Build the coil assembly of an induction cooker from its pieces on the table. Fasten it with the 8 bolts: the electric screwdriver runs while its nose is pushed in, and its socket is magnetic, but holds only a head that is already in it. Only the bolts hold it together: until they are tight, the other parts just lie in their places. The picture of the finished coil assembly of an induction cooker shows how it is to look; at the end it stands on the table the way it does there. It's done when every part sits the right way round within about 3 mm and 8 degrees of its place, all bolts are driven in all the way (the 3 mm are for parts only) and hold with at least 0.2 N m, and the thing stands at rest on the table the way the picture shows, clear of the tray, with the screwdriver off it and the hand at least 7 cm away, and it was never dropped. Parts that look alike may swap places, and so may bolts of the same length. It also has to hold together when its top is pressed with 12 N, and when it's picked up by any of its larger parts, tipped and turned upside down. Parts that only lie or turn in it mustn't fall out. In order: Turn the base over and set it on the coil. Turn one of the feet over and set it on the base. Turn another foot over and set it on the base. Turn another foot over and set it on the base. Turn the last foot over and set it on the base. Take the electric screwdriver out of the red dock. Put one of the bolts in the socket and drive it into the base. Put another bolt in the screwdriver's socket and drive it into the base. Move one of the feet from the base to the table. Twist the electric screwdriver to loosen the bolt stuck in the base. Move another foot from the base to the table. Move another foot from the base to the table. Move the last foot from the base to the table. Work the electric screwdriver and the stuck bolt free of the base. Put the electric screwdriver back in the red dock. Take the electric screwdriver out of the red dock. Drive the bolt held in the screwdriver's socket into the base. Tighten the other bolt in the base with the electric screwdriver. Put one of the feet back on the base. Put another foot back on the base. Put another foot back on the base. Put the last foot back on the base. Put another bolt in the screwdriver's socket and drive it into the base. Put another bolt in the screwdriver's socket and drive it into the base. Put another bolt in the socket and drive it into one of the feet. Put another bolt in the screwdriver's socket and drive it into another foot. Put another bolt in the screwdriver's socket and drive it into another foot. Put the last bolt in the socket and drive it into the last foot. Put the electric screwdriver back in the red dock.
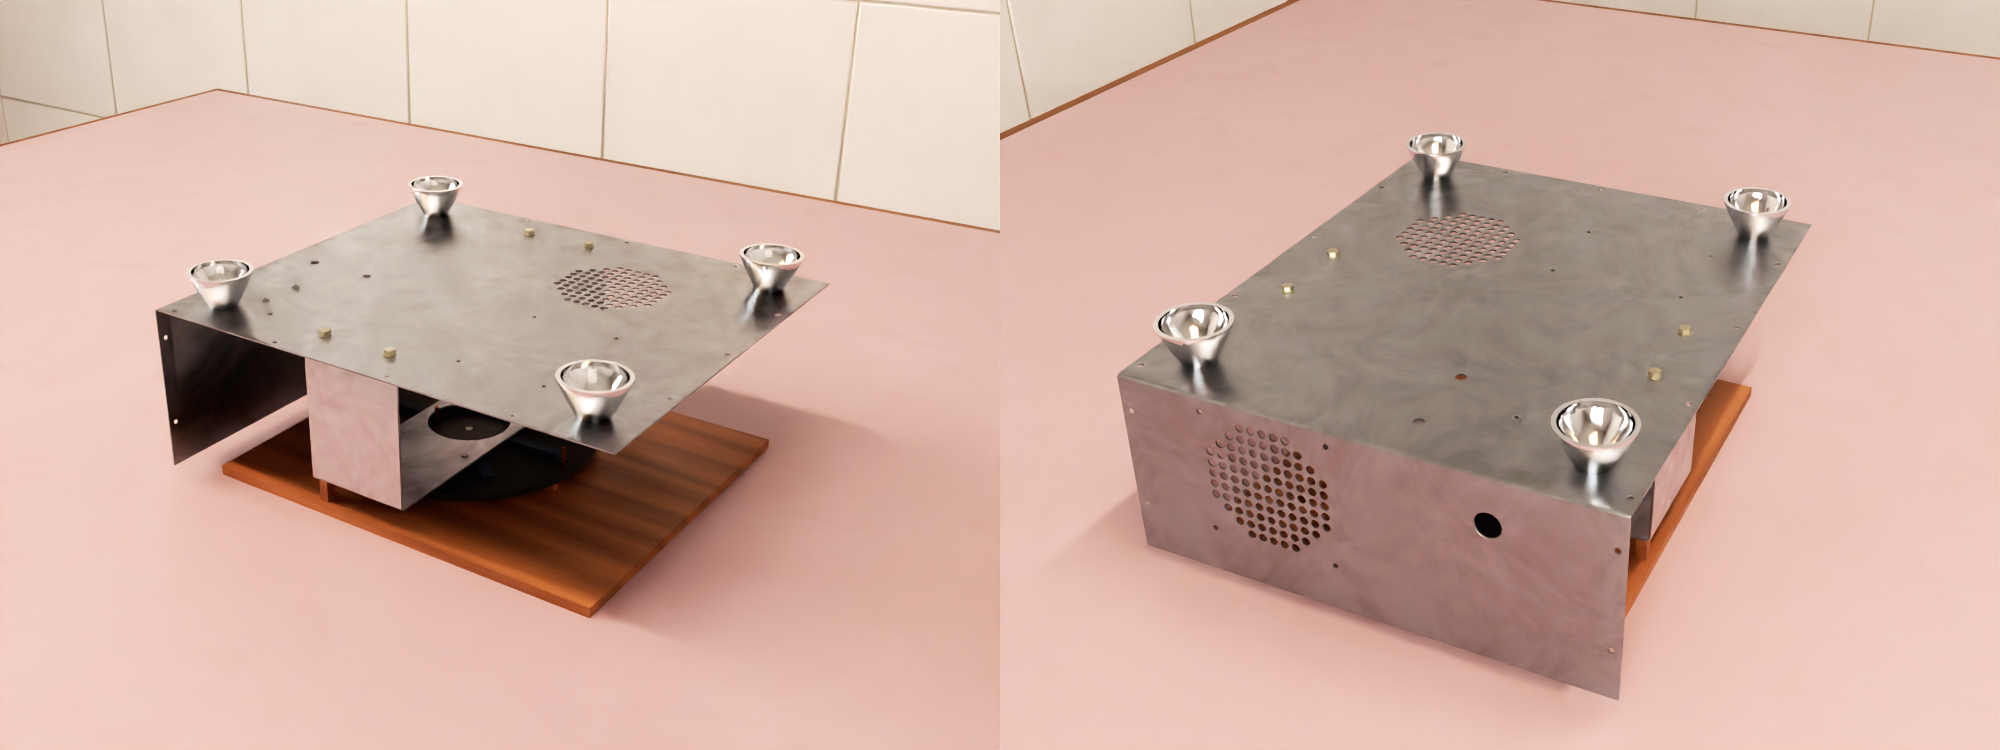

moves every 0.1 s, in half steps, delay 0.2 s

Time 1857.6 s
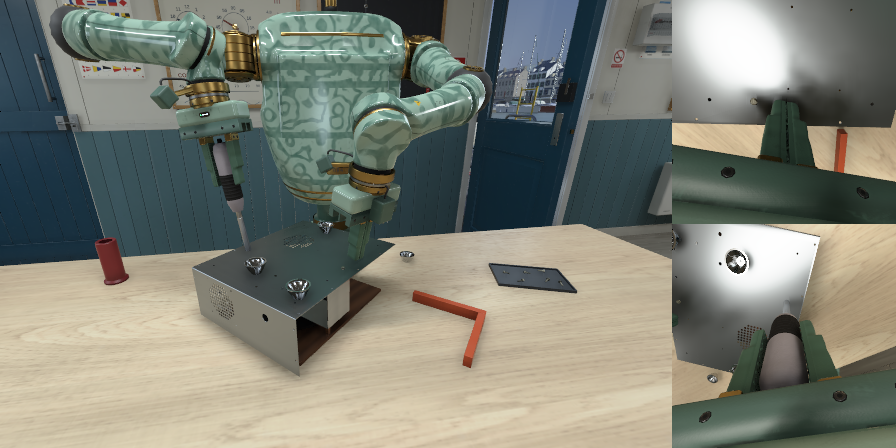C521 R454533385512599493403514520031e382468419 L509562372486598513572502569000e566495417

hold
hold
hold
hold
hold
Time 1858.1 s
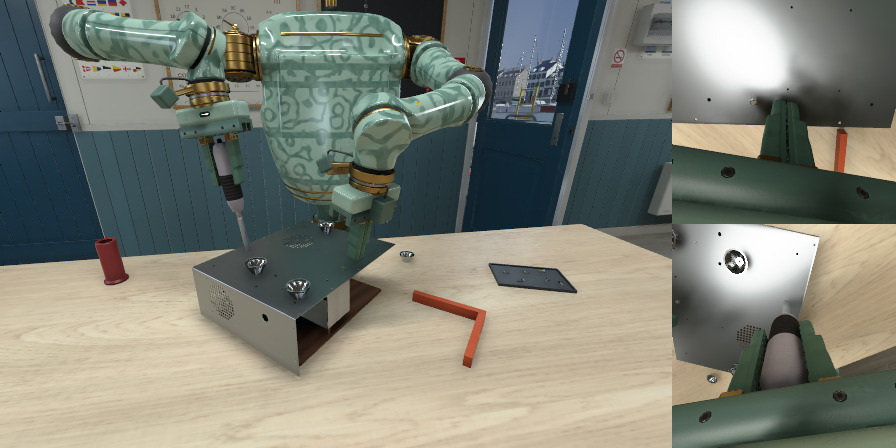C521 R454533385512599493403513520031e382468418 L509562372486598513572502569000e566495417

hold
hold
hold
hold
hold
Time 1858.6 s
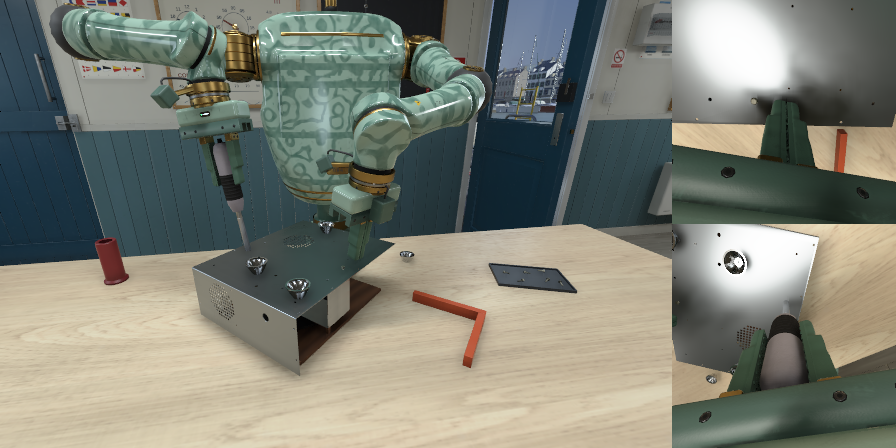C521 R454533385512599493403513520031e382467418 L509562372486598513572502569000e566495417

hold
hold
hold
hold
hold
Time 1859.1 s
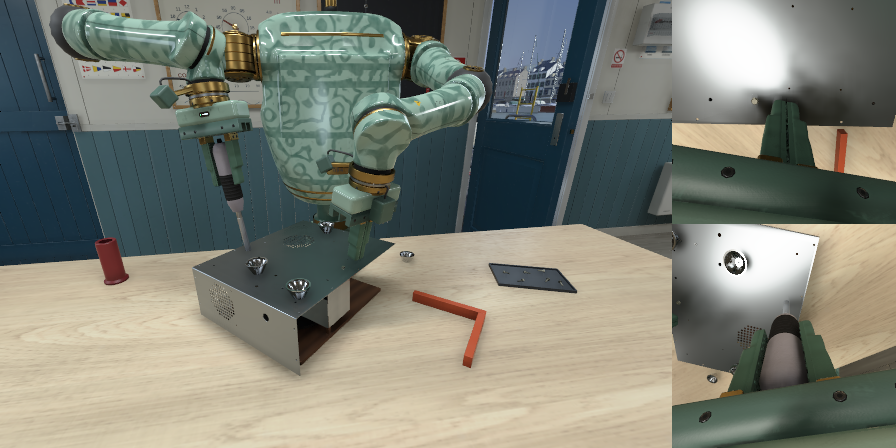C521 R454533385512599493403513520031e382468418 L509562372486598513572502569000e566495417

R503502501
R503500501
hold
hold
hold
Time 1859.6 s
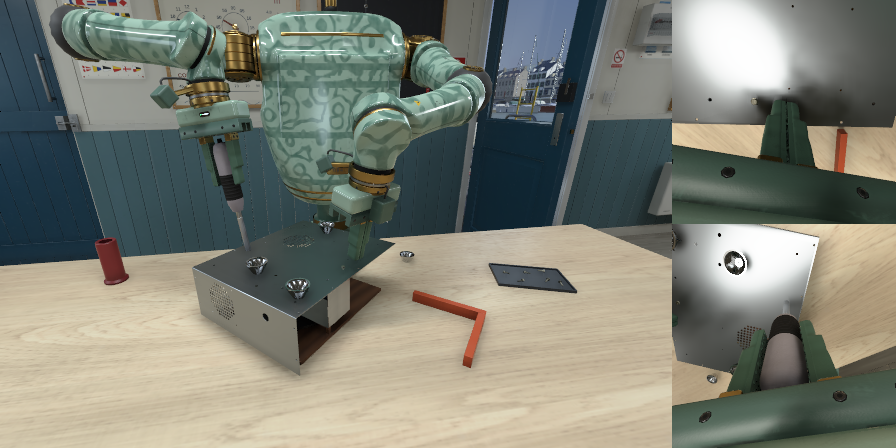C521 R454533385513599493403514520031e382468419 L509562372486598513572501569000e566495417

hold
hold
L500494500
L500486500
L501480502
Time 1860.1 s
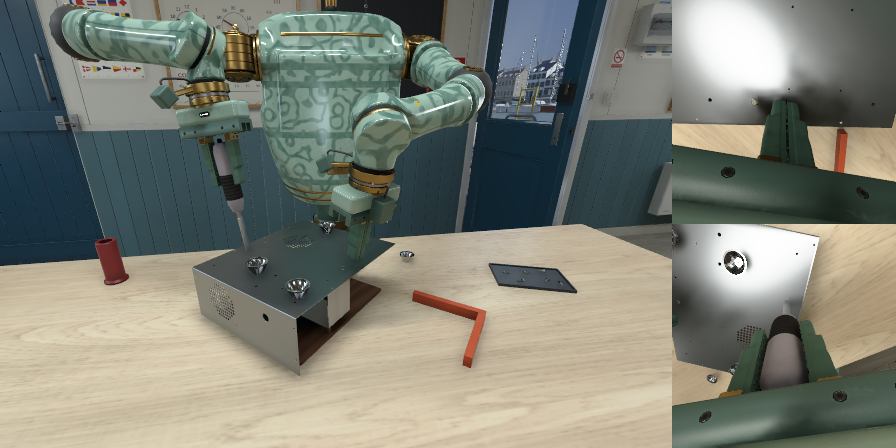C521 R454533385512599493403513520031e382468418 L509562372486598513572502569000e566495417

L499478503
L498478501
L500480500
L500484500
L498486501
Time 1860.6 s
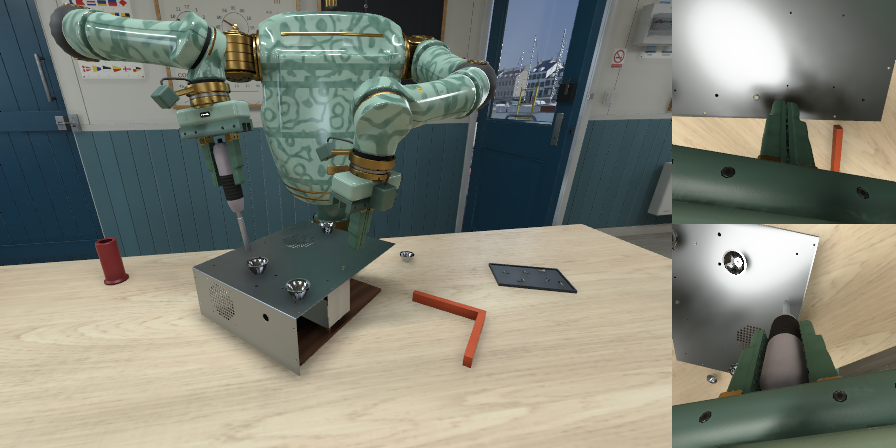C521 R454533385512599493403513520031e382468418 L509556372486598513572502569000e567492416

L498490501
hold
hold
hold
hold
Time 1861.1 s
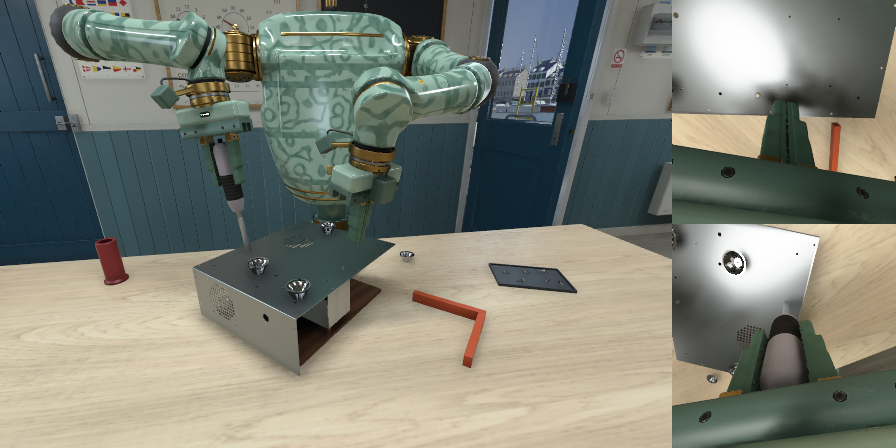C521 R454533385512599493403513520031e382468418 L509555372486598513572502569000e567491416

hold
hold
hold
hold
hold
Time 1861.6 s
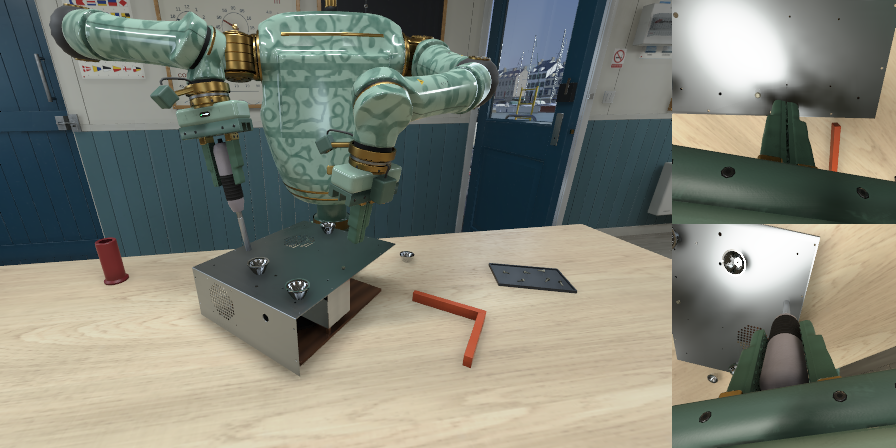C521 R454533385513599493403514520031e382468419 L509555372486598513572502569000e567491416

R503500501499500494500
R504500500500500496500
hold
R502500499499500494500
R503500501498500497500
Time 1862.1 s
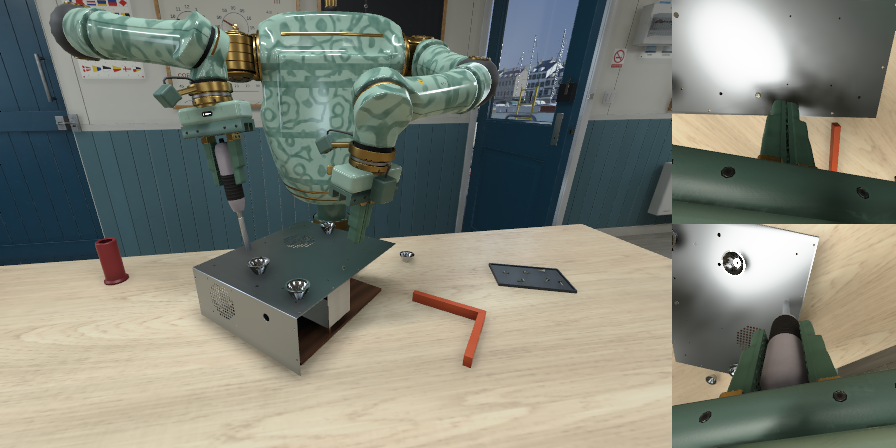C521 R455533385511599494403513520031e383467418 L509555372486598513572502569000e567491416

hold
hold
hold
hold
hold
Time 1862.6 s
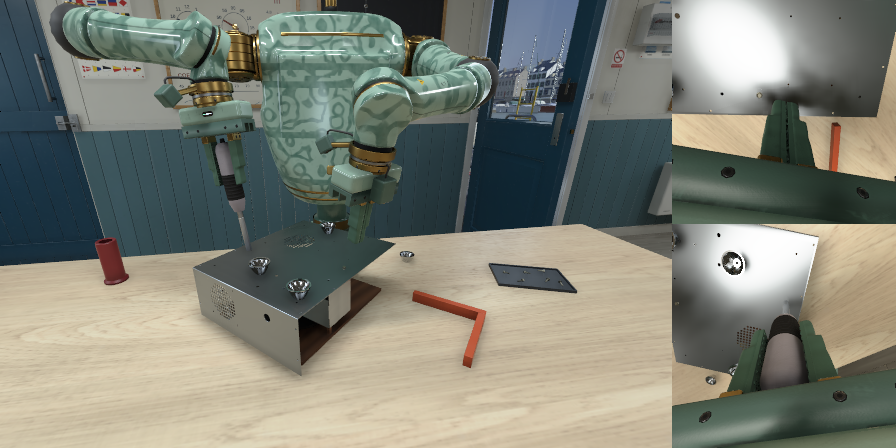C521 R455533385511599493403512520031e383467417 L509555372486598513572502569000e567491416

hold
R502502499500500496500
hold
hold
R503500501
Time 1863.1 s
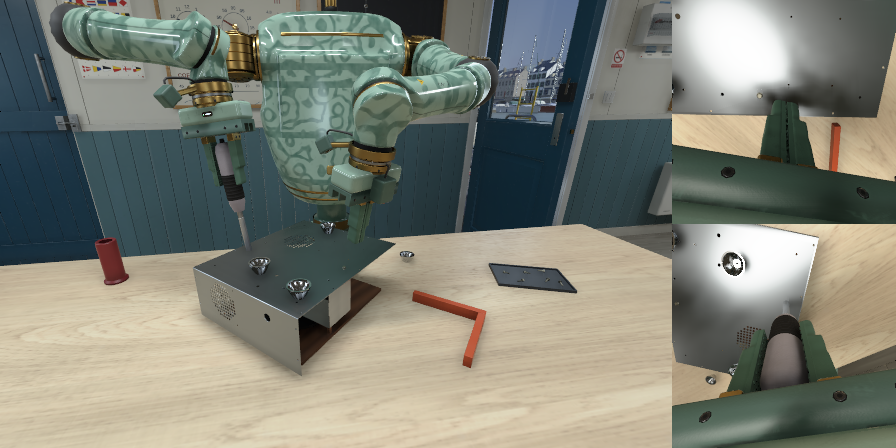C521 R455533385511599494403512520031e383467417 L509555372486598513572502569000e567491416

hold
hold
hold
R503500501498500497500
R501500502498500497500
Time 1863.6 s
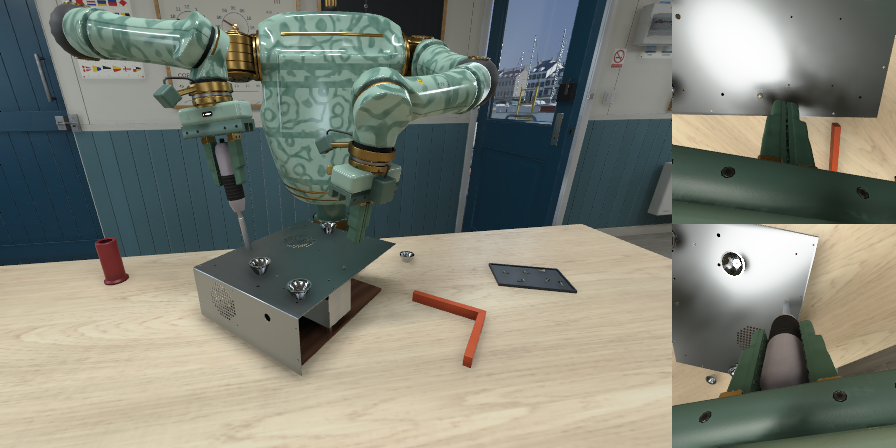C521 R455533385510599494403511520031e383467417 L509555372486598513572502569000e567491416

R501498502
R502496499499500498500
R500496500
L500498500
hold
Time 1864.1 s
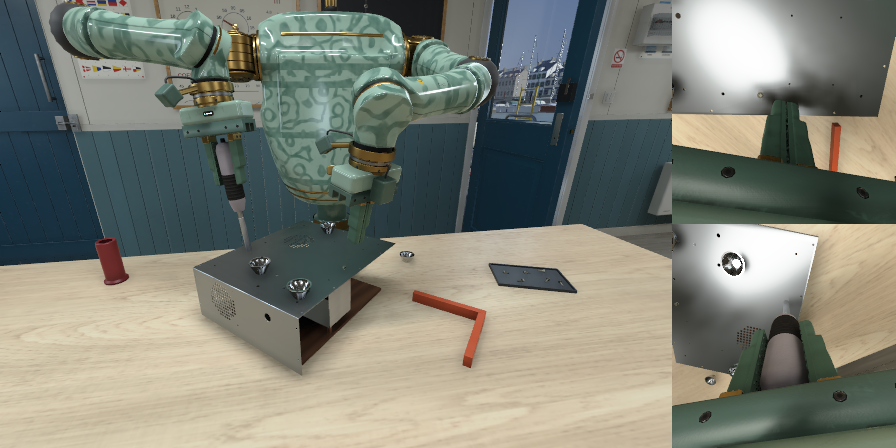C521 R455533385510599493403511520030e384467417 L509555372486598513572501569000e567491416

hold
R501498502
hold
hold
hold
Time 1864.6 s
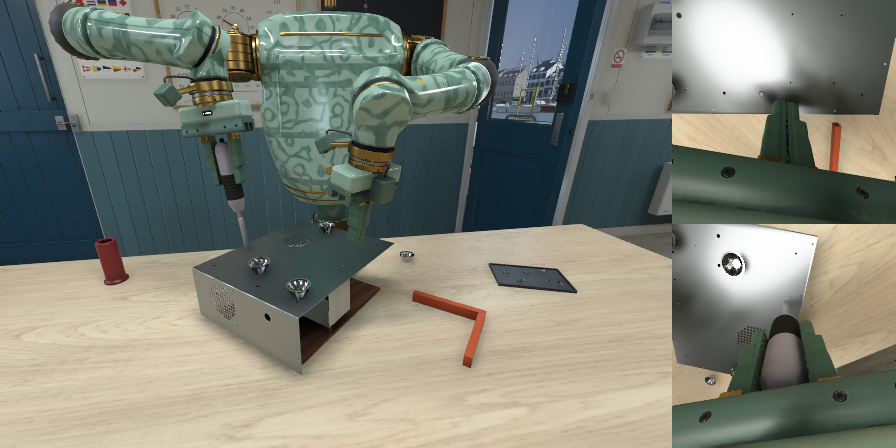C521 R455532385509599493403510520031e384467417 L509554372486598513572501569000e567491416

R503500501
R503500501499500498500
R503500501
R503500501499500498500
hold
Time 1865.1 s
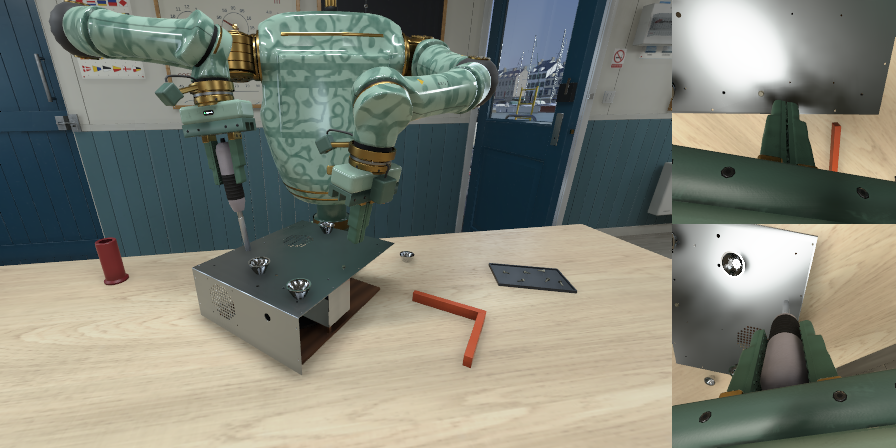C521 R455532385509599493403511520031e384467417 L509554372486598513572501569000e567491416

R504498500
R504498500500500500500
hold
hold
hold
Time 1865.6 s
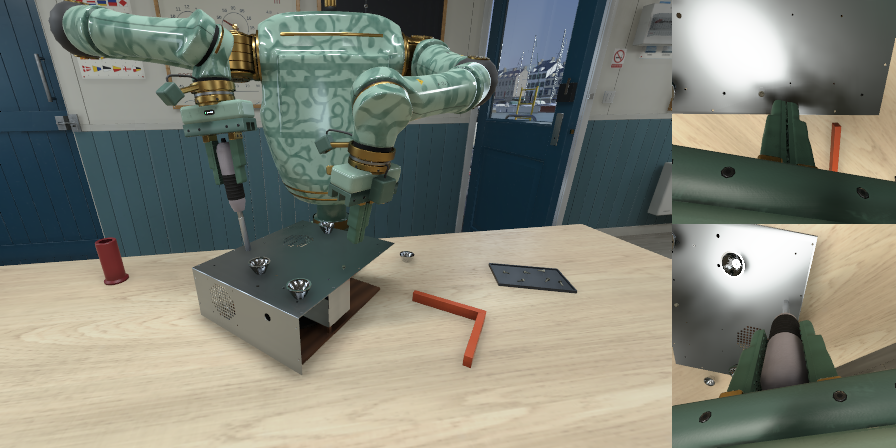C521 R455532385508599494403510520031e384467416 L509555372486598513572501569000e567491416

R503500501
hold
hold
hold
R500500500
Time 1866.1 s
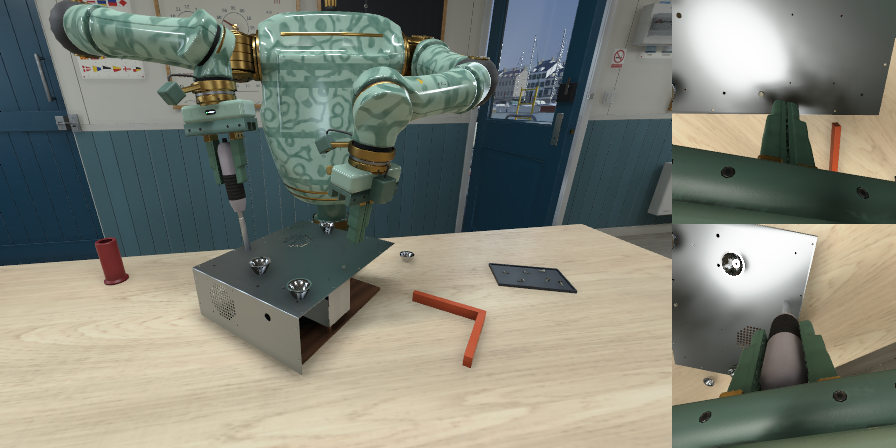C521 R455532385508600494402509520031e385466416 L509554372486598513572501569000e567491416

R500500500
hold
hold
hold
hold
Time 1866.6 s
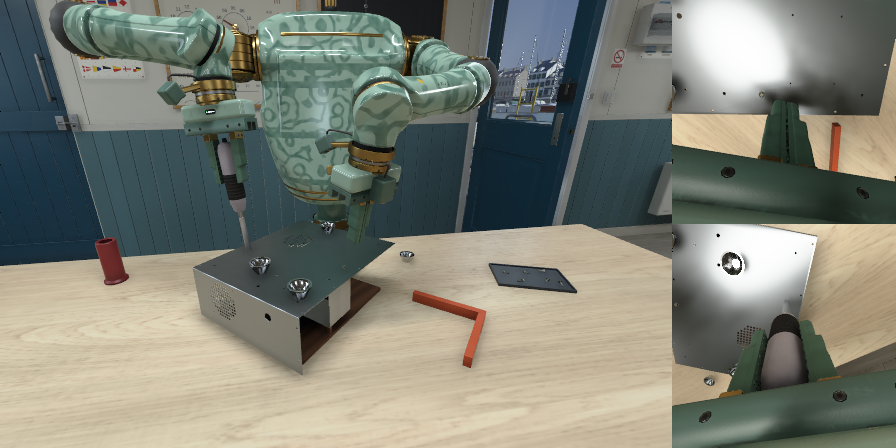C521 R455532385508599494402510520031e385466416 L509555372486598513572502569000e567491416

R502500499500500500500
R502502499501500502500
R500502500
hold
R499500503499500503500
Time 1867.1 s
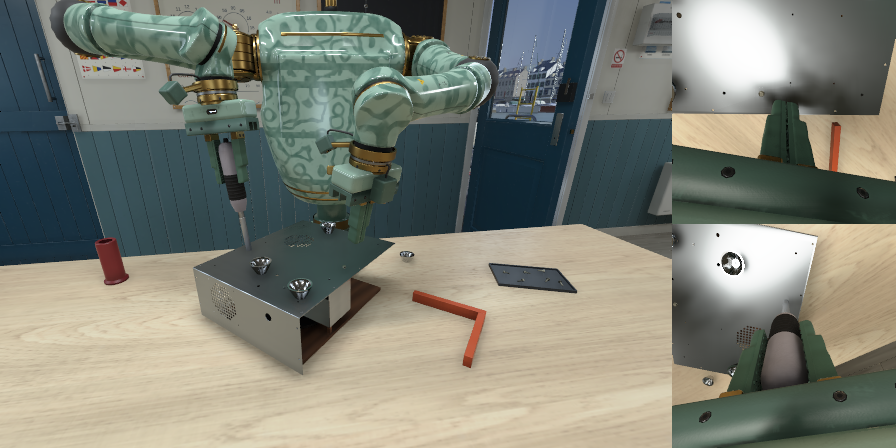C521 R455532385508600494402509520031e385466416 L509554372486598513572501569000e567491416

hold
hold
hold
hold
hold
